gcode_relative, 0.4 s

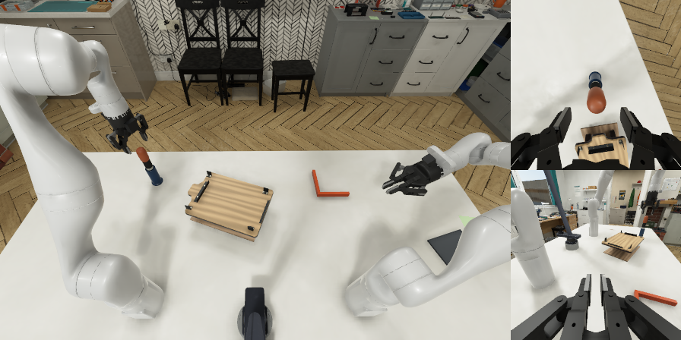R 345 -446 968, -31 92 -23, 95 32 0, 13. L 526 427 994, 1 -2 -100, 86 -52 2, 70. Camera -84 -1 1581, 63 -1 -77, -1 -100 0

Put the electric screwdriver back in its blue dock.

T2 G91 G1 X0.1 Y-0.4 Z47.6
